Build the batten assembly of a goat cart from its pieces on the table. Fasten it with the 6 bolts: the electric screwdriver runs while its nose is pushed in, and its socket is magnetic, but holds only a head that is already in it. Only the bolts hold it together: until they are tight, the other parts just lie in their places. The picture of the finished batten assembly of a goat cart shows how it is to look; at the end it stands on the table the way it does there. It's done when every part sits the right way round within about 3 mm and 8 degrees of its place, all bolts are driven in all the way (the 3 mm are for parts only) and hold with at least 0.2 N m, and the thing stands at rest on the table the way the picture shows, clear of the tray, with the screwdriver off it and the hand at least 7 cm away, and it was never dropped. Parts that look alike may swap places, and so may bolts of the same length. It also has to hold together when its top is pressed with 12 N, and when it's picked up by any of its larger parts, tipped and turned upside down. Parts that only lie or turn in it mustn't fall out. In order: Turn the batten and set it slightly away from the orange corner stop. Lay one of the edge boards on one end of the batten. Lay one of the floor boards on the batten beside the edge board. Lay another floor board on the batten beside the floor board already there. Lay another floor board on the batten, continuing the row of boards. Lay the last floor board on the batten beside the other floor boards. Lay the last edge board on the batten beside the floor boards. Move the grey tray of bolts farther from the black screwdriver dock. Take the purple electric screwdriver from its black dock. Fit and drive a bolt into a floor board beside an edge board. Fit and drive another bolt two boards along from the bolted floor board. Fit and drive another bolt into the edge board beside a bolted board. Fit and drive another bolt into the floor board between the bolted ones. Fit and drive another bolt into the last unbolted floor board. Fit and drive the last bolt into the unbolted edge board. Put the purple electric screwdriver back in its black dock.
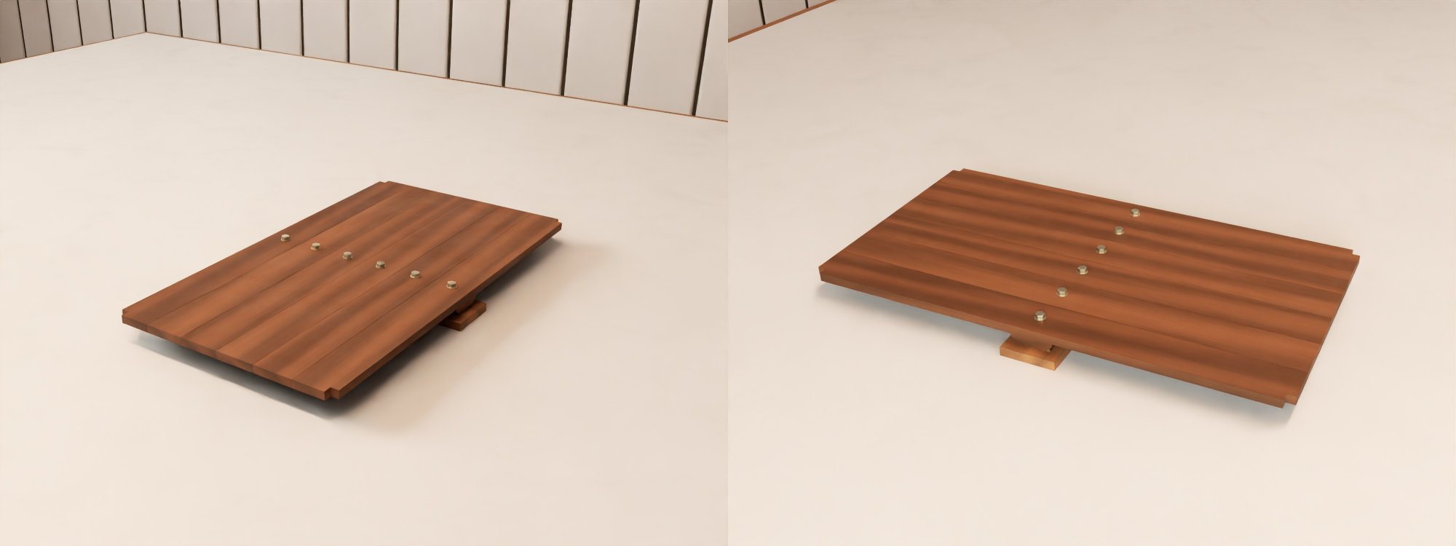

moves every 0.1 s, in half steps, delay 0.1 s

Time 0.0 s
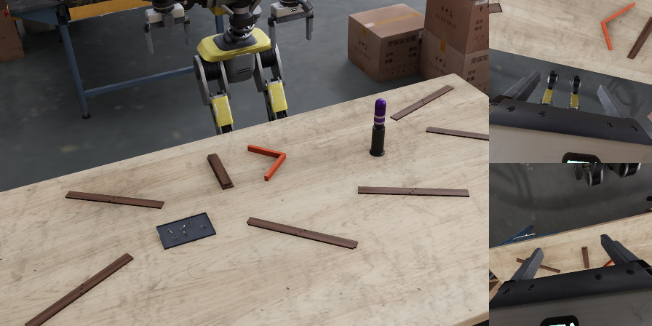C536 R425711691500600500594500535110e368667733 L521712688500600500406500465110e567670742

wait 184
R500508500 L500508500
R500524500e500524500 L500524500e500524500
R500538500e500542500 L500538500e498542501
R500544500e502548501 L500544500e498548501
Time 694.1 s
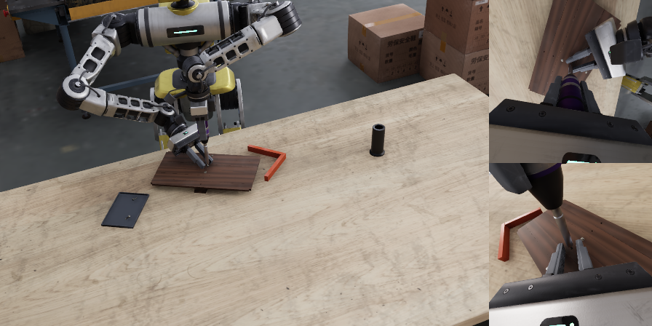C536 R451781629562549439429500429022e356720645 L451754629500600500497500600033e514678656

L500496500
hold
hold
L499500498
hold
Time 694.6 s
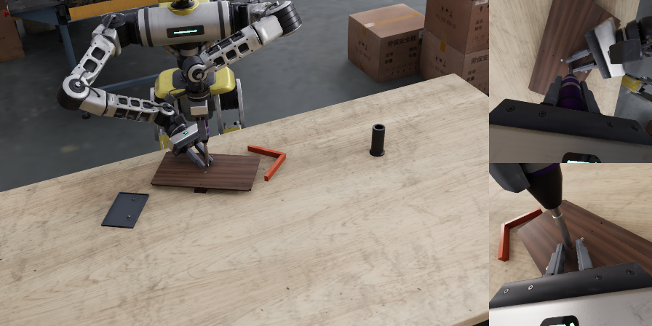C536 R451781629562549439429500429022e356720645 L451754629500600500497500600033e514678656

L500502500
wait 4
L501502502
hold
L498502501
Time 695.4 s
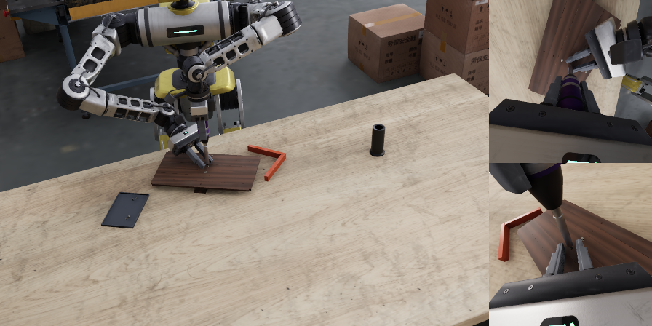C536 R451781629562549439429500429022e356720645 L451754629500600500497500600033e514677656

L498502499
hold
L499502498
L501500498
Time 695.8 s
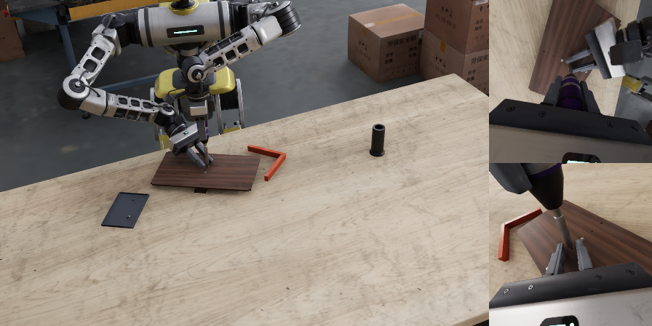C536 R451781629562549438429500429022e356720645 L451754629501600500497500600033e514678656

hold
L504500499
L502500501
L501500502
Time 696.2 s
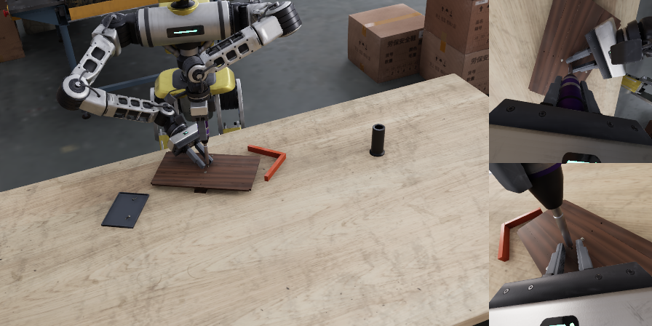C536 R451781629562549439429500429022e356720645 L451754629500600500497500600033e515678656

L499502502
L496502501
L496502499
L497502497
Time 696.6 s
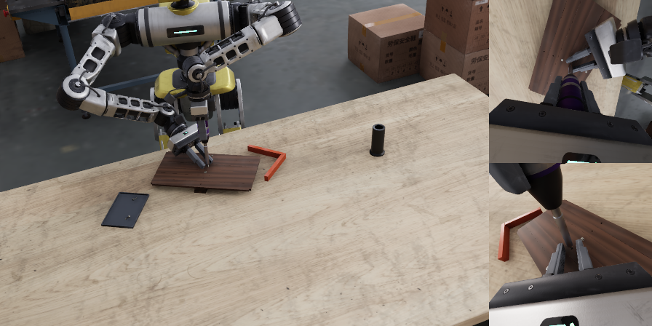C536 R451781629562549439429500429022e356720645 L451754629501600500497500600033e514678656

hold
L501502496
L503502497
L504502499
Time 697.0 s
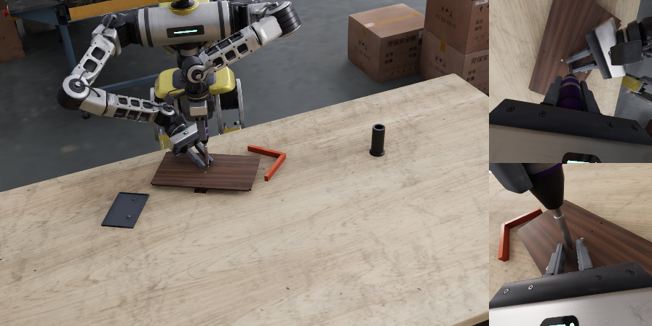C536 R451781629562549438429500429022e356720645 L451754629501600501497499600033e514678656

hold
L498504501
hold
hold
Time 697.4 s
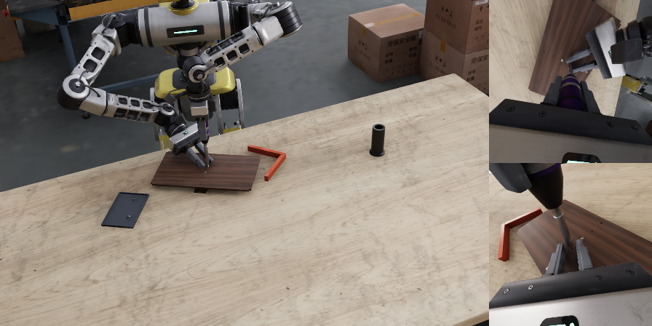C536 R451781629562549438429500429022e356720645 L451754629500600500497500600033e514678656

L500504500
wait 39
L500502500
L498500501
L498498501
L500498500
hold
hold
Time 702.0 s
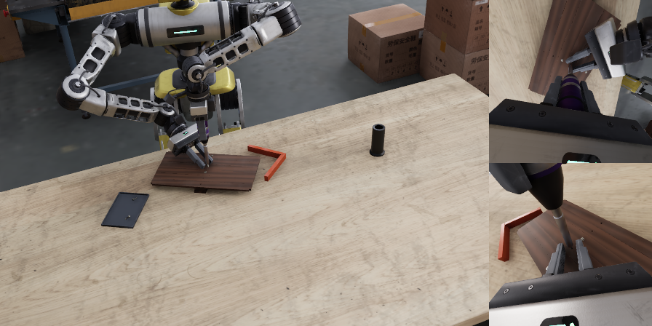C536 R451781629562549439429500429022e356720645 L451754629500600500497500600033e514678656

L498498499
hold
L499500498
hold
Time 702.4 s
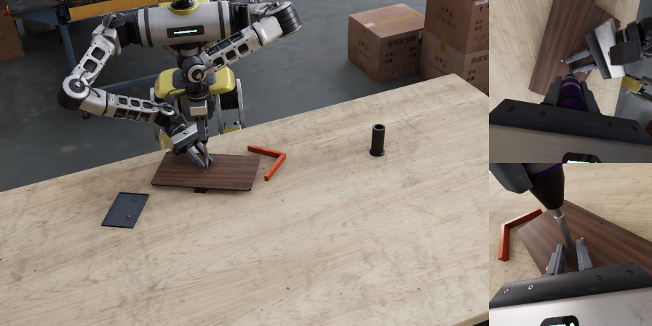C536 R451781629562549439429500429022e356720645 L451754629500600500497500600033e514678656

L502500501
hold
hold
L498500501
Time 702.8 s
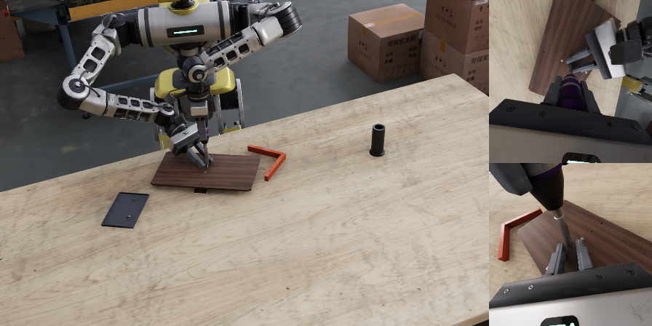C536 R451781629562549439429500429022e356720645 L451754629500600500497500600033e514678656

hold
L498498499
L499498498
hold
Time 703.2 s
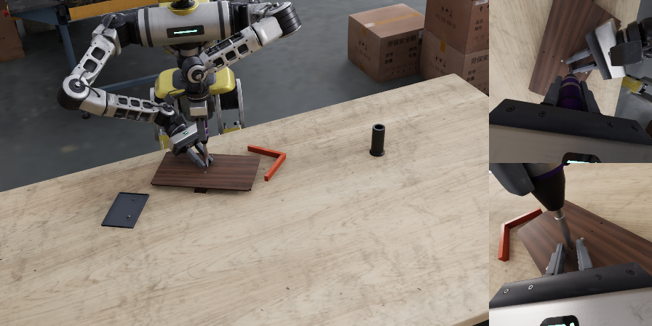C536 R451781629562549439429500429022e356720645 L450754629500600500497500600033e514678655

L502498499
L504498499
L502498501
L501500502
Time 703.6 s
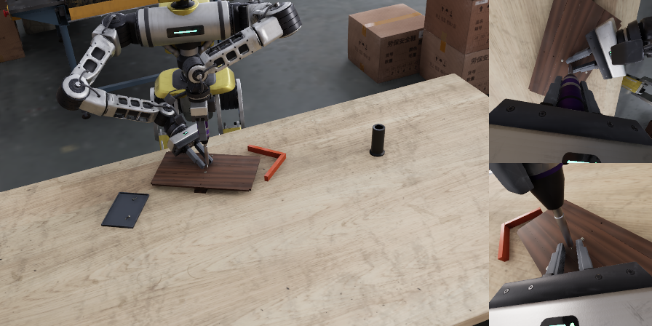C536 R451781629562549439429500429022e356720645 L451754629500600500497500600033e514678656

L499500502
L497500503
L496498501
L498498499e494494500
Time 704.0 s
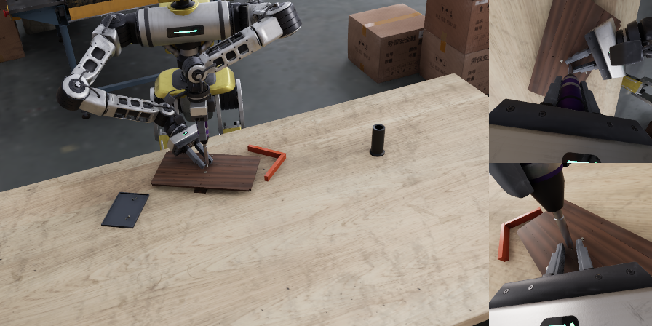C536 R451781629562549439429500429022e356720645 L450754629500600500497500600033e514678655

L499500496
L501500496
L503500497
L506498498
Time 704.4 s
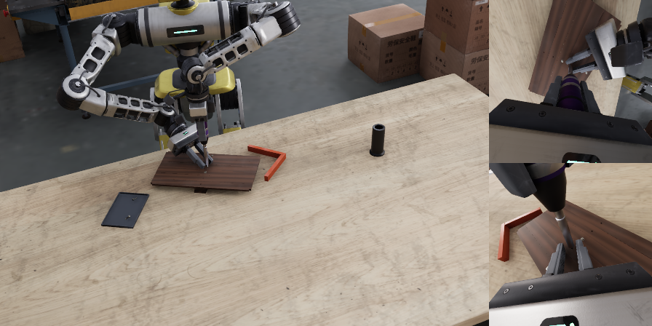C536 R451781629562549438429500429022e356720645 L450755629500600501497499600033e513678655

L505498503
L503498503
L501498502
L498498499
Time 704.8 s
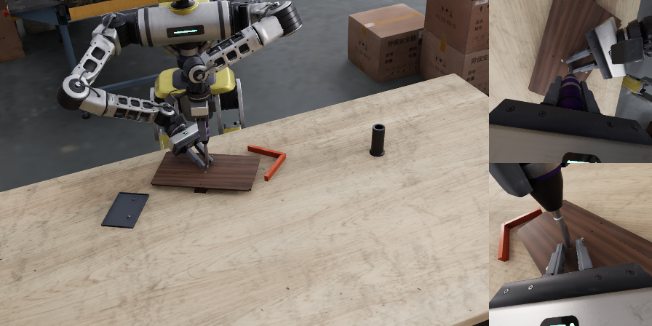C536 R451781629562549439429500429022e356720645 L451755629500600500497500600033e514678656

hold
hold
L500500500
hold
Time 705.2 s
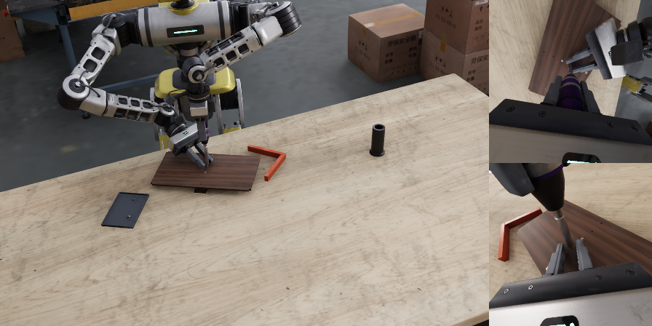C536 R451781629562549438429500429022e356720645 L451755629500600500497500600033e514678656

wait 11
L500500500
L500504500
L500506500
L500504500
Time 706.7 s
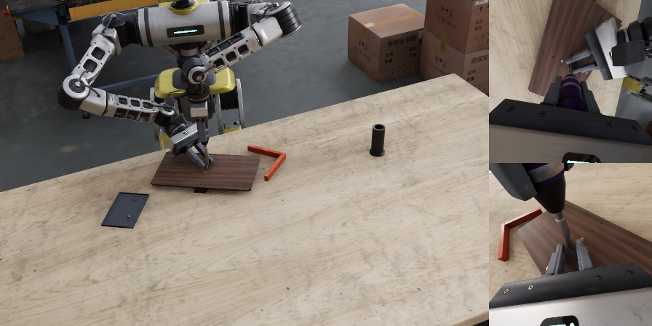C536 R451781629562549439429500429022e356720645 L451756629500600500497500600033e514678655

L500504500
L500504500
L500506500
L500508500
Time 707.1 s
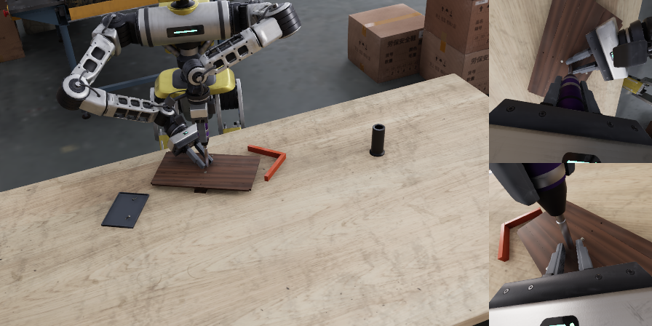C536 R451781629562549438429500429022e356720645 L450756629500600500497500600033e514679655

L500510500
L500510500
L500510500
hold
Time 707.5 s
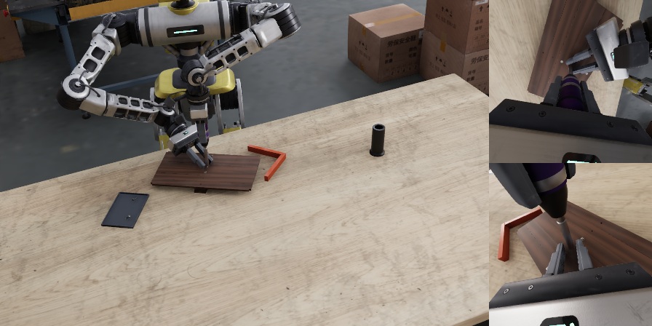C536 R451781629562549438429500429022e356720645 L450757629500600500497500600033e513679655

hold
hold
hold
L500510500
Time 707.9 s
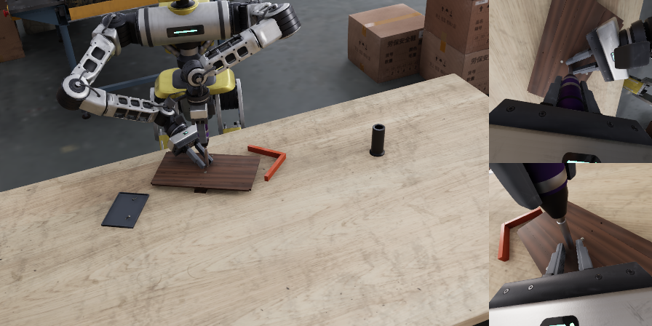C536 R451781629562549438429500429022e356720645 L450757629501600500497500600033e513679655

hold
L502510499
hold
hold
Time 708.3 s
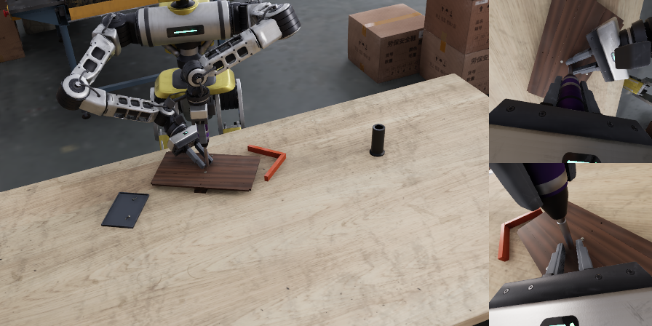C536 R451781629562549438429500429022e356720645 L450757629500600500497500600033e514679655

hold
hold
hold
hold
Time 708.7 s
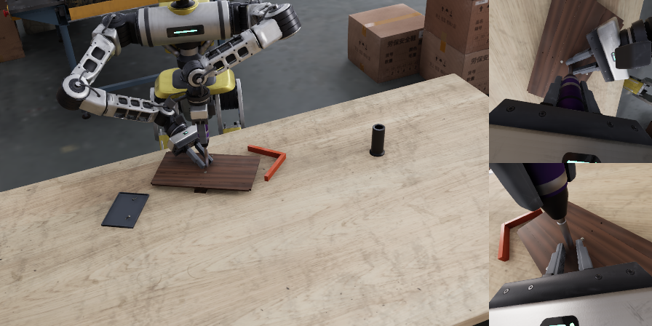C536 R451781629562549438429500429022e356720645 L450757629500600500497500600033e514679655

hold
hold
R500506500 L500510500
hold
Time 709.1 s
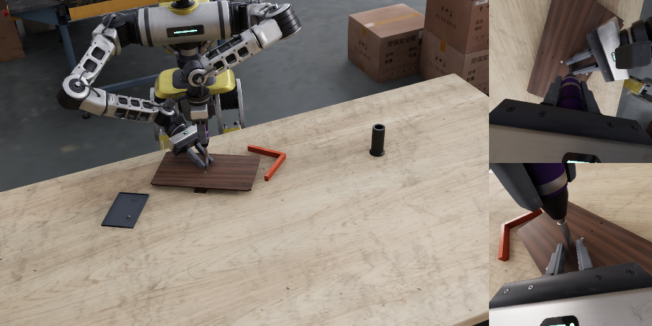C536 R451781629562549438429500429022e356720645 L450757629500600500497500600033e514679655

hold
L502508501
hold
L502510499
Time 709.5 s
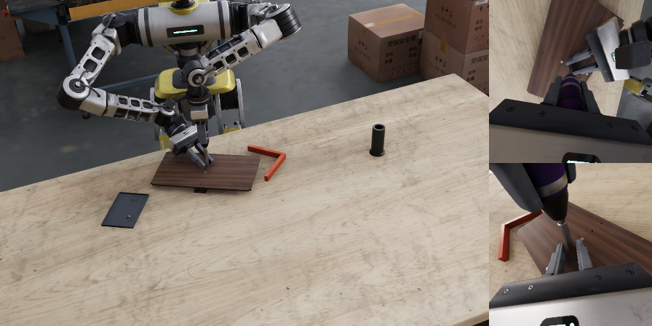C536 R451781629562549438429500429022e356720645 L451757629500600500497500600033e514679655

hold
R498506501
L500510500
hold
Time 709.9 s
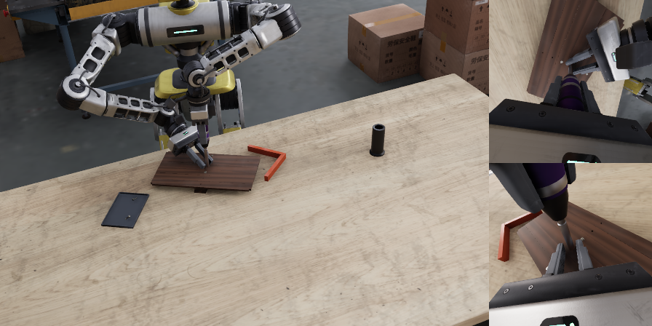C536 R451781629562549438429500429022e356720645 L451758629500600500497500600033e514680655

hold
hold
hold
L502510499
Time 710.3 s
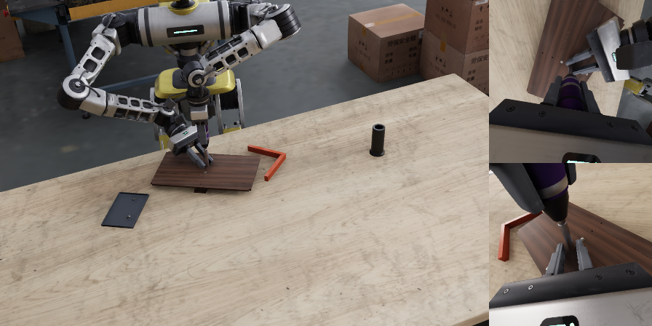C536 R451781629562549438429500429022e356720645 L450758629500600500497500600033e513680655

hold
hold
L500510500
hold
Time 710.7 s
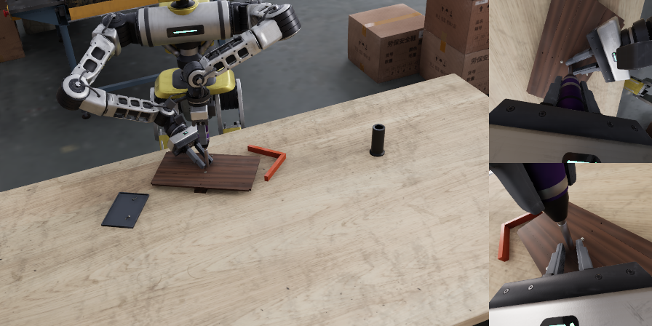C536 R451781629562549438429500429022e356720645 L450758629500600500497500600033e514680655

hold
L502510499
hold
hold
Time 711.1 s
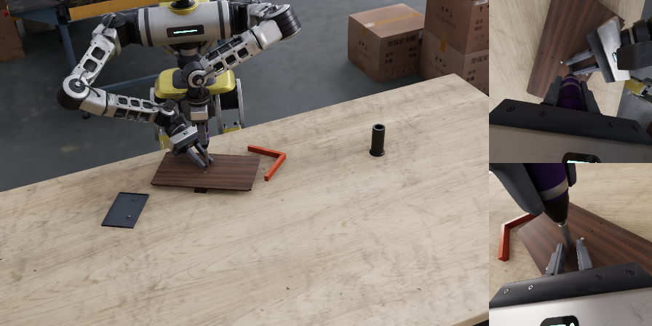C536 R451781629562549438429500429022e356720645 L450758629500600500497500600033e514680655

hold
hold
L500510500
hold
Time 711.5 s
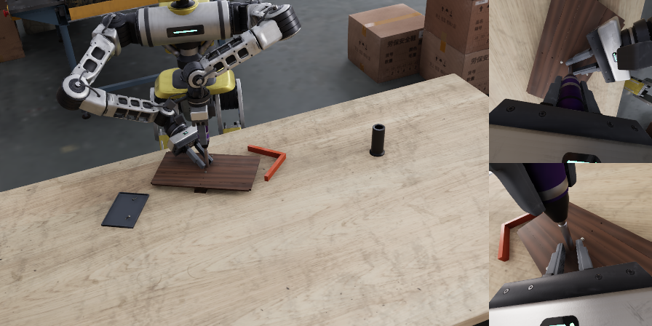C536 R451781629562549438429500429022e356720645 L450758629500600500497500600033e513680655

hold
L502510501
hold
hold
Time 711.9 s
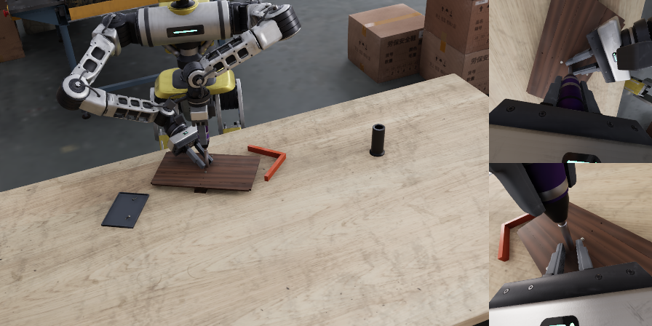C536 R451781629562549438429500429022e356720645 L451758629500600500497500600033e514680655

hold
hold
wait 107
L500508500
L500502500
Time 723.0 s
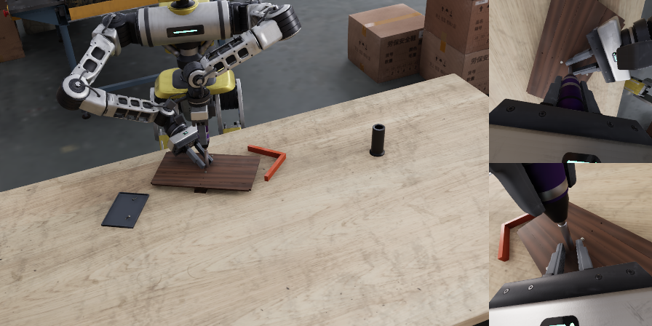C536 R451781629562549438429500429022e356720645 L451758629500600500497500600033e514680655

L500494500
L501488502
L501478502e502484506
L501454502
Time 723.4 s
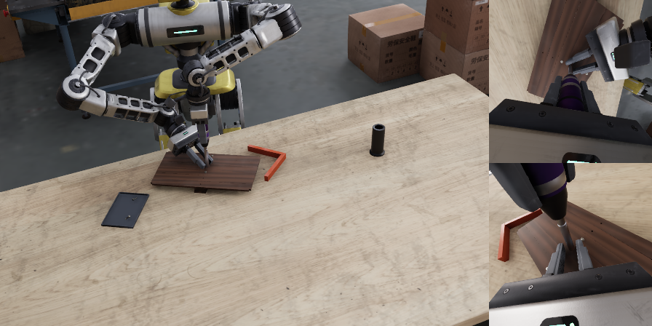C536 R451781629562549438429500429022e356720645 L451755629500600500497500600033e514678655

R497502503 L499440498
R491490506 L500434492
R483476513502500501500 L497438480
R469462523504504501500 L489460451e472490495
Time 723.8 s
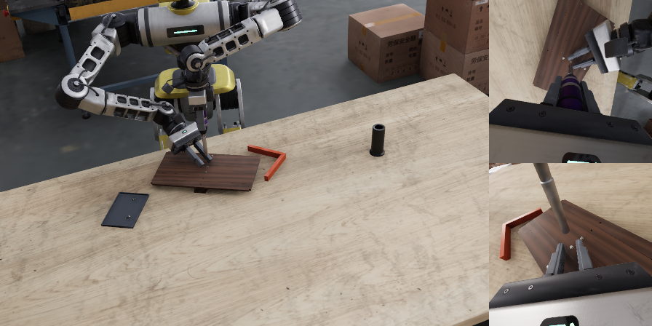C536 R449779630561550439429500429022e354718645 L450742627500600500497500600033e514673657

R453464519515512500503 L486482431
R437482488535532501500e459452511 L490492447
R427496459552548501492 L494496471
R426502447560556500500 L497498488
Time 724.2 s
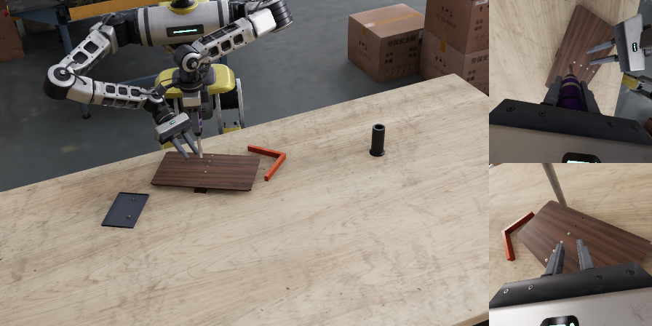C536 R436774629548565441416515448017e345708648 L448739616500600501497499600033e508674655

R427506443565560501500 L498500494
R429506444565558501500 L499498496
R432504448562558500500e482474511 L499498498
R430504448564560499495e480518511 L499498498e496502501
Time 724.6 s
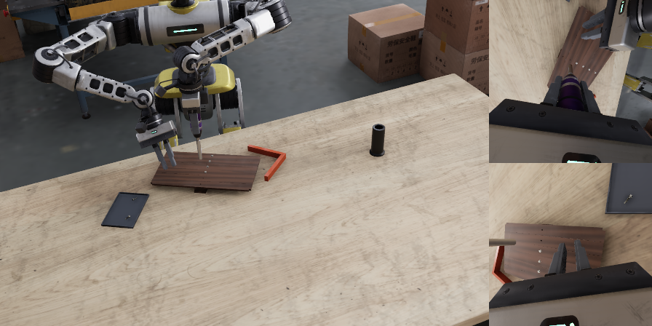C536 R420775616526589462404528501017e341698650 L448739615500600500497500600033e507674655

R424506448571564502500e493530504
R426504449573564501500
R433500452568560498500 L499496498
R447512463556550500500
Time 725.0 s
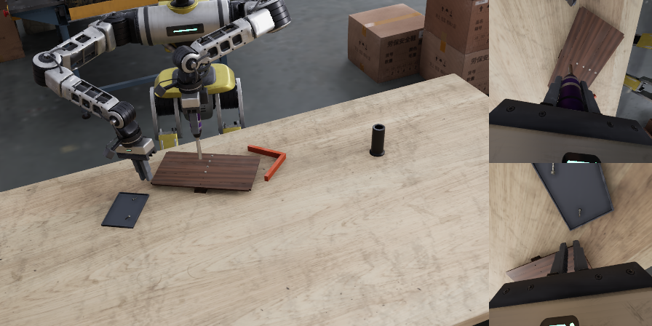C536 R404776605518598504418512556012e342703649 L448739615500600500497500600033e507674655

R464528472537536500500
R481538484521520501503
R492538494508508500500
R498528499500502500495
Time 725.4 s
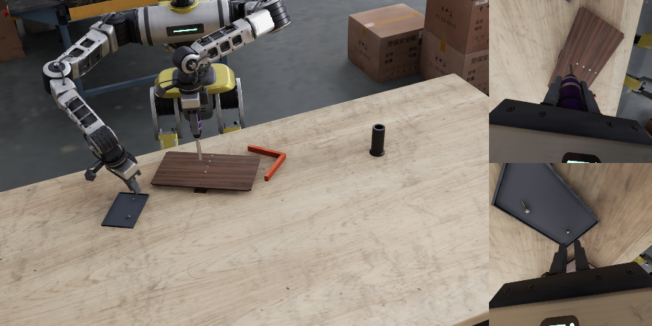C536 R399783601520596520430500571015e348709646 L448739615500600500497500600033e507674655

hold
hold
R500500500
hold
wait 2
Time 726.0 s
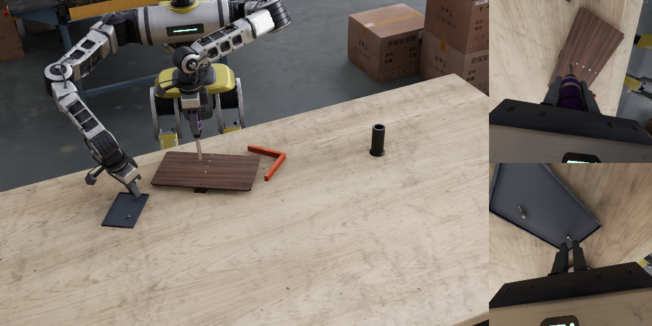C536 R399784601520596519430501571010e348710647 L448739615500600500497500600033e507674655

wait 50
R500502500500498500500
R500504500500494500500
R500506500500492500500
R500508500500494500500
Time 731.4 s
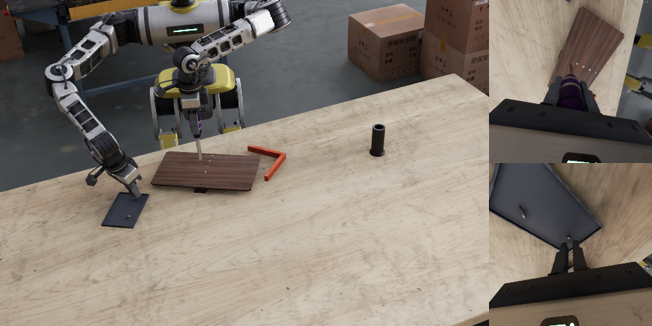C536 R399785601519596520427501569010e349710646 L448739615500600500497500600033e507674655

R500508500
R502508499
R502508499
R500508500
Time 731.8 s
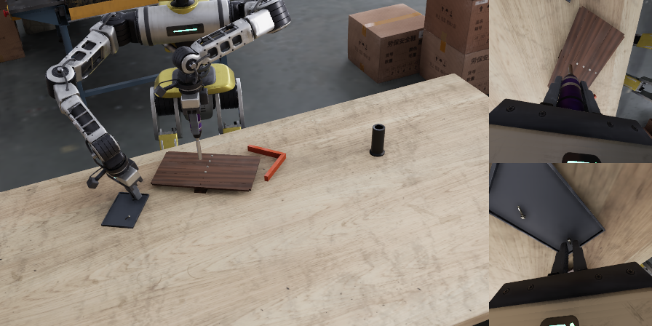C536 R399787601519596520426501568010e350712646 L448739615500600500497500600033e507674655

R498506501
hold
R498504501501500502503 L500498500
hold
R499504502500500500496
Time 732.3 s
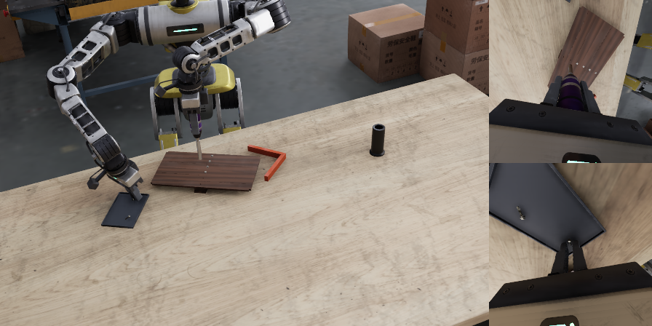C536 R399787600519596520426500568013e350712646 L448739615500600500497500600033e507674655

R499504502500500500493
hold
hold
R500504500500500500495
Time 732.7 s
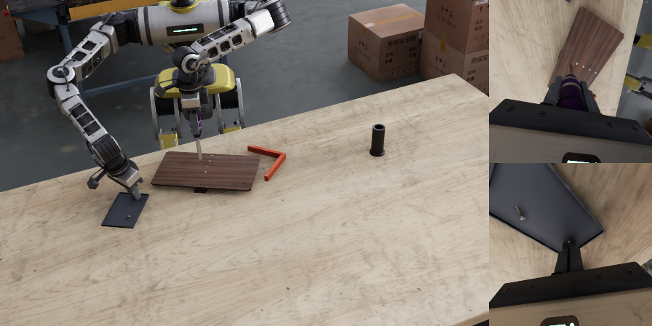C536 R399787601518596520426500568003e350712646 L448739615500600500497500600033e507674655

hold
hold
hold
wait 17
R501494498
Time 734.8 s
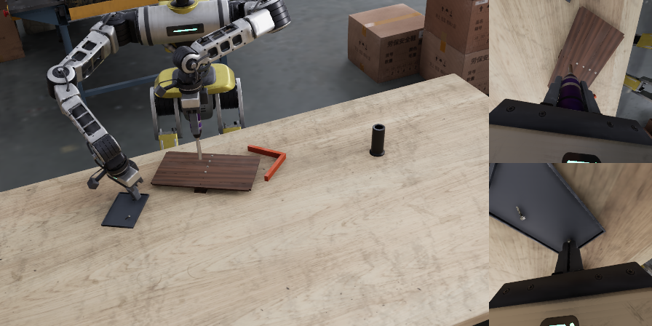C536 R399787601518596520426500568002e350712646 L448739615500600500497500600033e507674655

R501482496
R501482489
R500498485
R501510487
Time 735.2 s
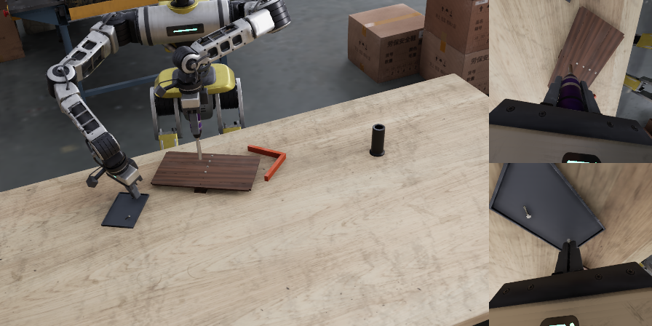C536 R399785598518596520426500568002e351711645 L448739615500600500497500600033e507674655

R500514494
R500510500
hold
R500502500
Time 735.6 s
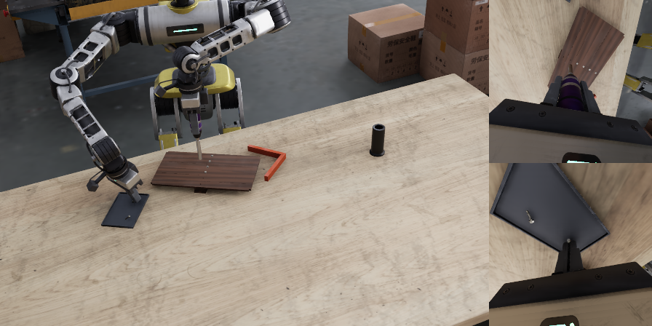C536 R399787598518596520426500568002e352712645 L448739615500600500497500600033e507674655

hold
hold
R500500500500500500515
R500500500500500500510
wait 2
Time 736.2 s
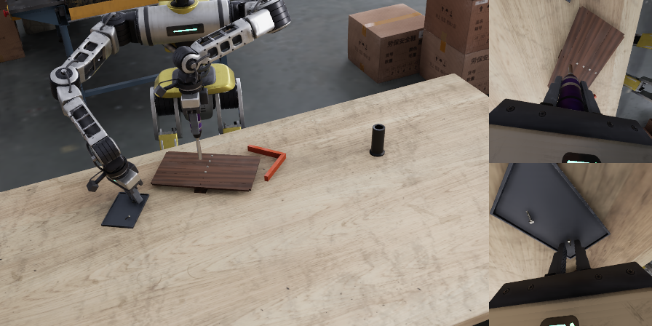C536 R399787598518596520426500568012e352712645 L448739615500600500497500600033e507674655

hold
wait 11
R500488500
R501474502498500501500
R498460501489500511500
